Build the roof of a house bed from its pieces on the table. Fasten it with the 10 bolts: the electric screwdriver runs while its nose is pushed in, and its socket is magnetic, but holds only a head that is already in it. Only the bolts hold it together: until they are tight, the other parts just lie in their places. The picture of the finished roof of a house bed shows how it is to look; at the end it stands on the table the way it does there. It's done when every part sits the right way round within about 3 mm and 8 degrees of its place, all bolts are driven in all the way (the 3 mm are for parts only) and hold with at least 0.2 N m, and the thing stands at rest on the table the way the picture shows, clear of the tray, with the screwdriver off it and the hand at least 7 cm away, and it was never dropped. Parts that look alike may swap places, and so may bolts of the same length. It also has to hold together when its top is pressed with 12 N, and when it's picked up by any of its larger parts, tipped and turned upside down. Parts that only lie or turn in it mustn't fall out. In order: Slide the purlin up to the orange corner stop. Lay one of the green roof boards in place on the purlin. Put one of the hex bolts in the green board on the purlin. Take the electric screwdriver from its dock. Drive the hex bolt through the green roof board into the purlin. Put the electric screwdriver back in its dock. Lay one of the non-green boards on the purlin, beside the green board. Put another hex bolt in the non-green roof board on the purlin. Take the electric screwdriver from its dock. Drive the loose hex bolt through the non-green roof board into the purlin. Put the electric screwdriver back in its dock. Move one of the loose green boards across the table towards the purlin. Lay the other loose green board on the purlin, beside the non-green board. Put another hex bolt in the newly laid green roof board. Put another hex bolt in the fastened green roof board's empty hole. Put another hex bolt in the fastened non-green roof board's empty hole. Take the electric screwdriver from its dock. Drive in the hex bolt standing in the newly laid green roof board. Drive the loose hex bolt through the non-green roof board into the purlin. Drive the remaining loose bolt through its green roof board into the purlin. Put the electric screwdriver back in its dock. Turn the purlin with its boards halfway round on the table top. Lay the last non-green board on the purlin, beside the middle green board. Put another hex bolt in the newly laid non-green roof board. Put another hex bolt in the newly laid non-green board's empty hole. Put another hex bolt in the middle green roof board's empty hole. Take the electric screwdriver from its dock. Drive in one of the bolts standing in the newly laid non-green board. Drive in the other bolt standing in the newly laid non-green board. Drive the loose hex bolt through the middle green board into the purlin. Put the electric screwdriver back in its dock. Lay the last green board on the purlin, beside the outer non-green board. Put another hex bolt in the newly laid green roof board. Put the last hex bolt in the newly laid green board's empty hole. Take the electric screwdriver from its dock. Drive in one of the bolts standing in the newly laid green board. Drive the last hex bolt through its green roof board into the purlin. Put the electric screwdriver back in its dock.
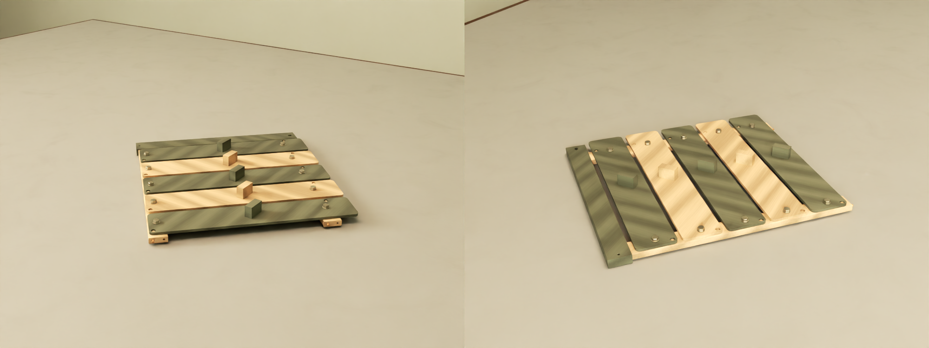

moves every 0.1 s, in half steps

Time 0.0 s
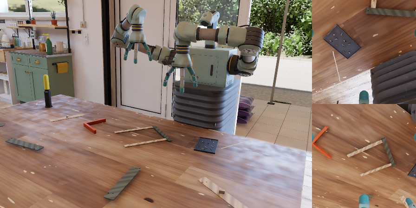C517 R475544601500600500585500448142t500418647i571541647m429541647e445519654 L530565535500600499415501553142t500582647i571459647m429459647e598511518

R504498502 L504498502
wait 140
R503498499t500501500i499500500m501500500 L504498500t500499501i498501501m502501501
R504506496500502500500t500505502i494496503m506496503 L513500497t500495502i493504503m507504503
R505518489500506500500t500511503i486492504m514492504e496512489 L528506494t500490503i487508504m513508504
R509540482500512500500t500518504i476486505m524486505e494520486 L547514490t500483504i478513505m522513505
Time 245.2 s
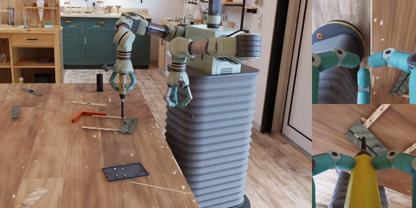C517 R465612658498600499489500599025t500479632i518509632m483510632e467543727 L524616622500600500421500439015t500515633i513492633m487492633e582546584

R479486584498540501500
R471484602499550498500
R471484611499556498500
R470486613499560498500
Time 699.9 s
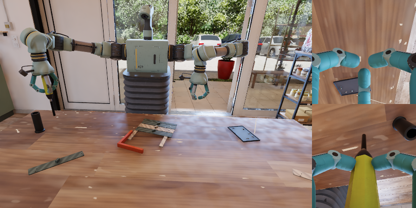C523 R375572448504600501432502573025t500479632i518510632m482511632e355518517 L557586474499600499458501591015t500515632i513492633m486492633e618522510

R605524484498500501500t500509494
R606524486
R609524486499500503500
R609524486
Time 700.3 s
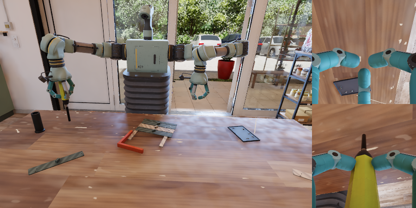C523 R395577445502600501432501574025t500479632i518510632m482510632e360521508 L557586474499600499458501591015t500515632i513492633m486492633e618522510

R608524485
R605526487498500501500
R596524485
R585520486498500501500
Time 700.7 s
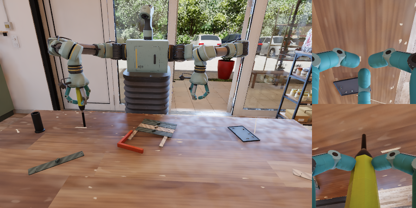C523 R414583442501600501432500574025t500479632i517510632m482510632e368523498 L557586474499600499458501591015t500515632i513492633m486492633e618522510

R564514491
R543506495
R519502499
R506498501
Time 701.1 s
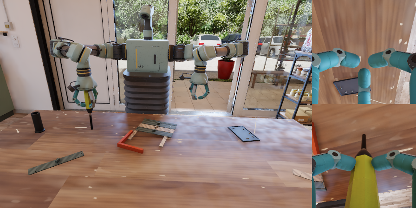C523 R422585440501600501432500573025t500479632i517510632m482510632e374525493 L557586474499600499458501591015t500515632i513492633m486492633e618522510

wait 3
Ri488492492
hold
hold
B498504502
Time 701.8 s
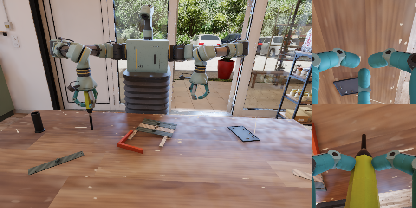C523 R422585440501600501432500573025t500479632i517510632m482510632e374525493 L557586474499600499458501591015t500515632i513492633m486492633e618522510

B493513508
B487524515
B481534521
B475543526
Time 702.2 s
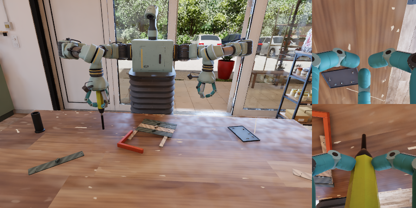C523 R439585443501600501429501570025t500479632i517510632m482510632e386525493 L573586484500600499453501588015t500515632i513492633m486492633e629522520

R509492506 B471550530
R503494505498500501500 B469555532
B468557534
B467556534
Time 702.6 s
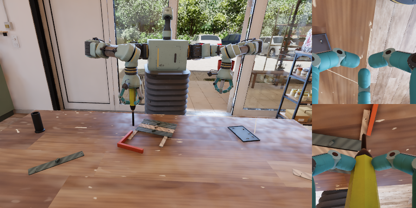C523 R476585452501600500422501563025t500479632i517510632m482510632e417525496 L605586505499600499445501583015t500515632i513492633m486492633e656522546

B468554533
B471550531
B475544527
B480536522
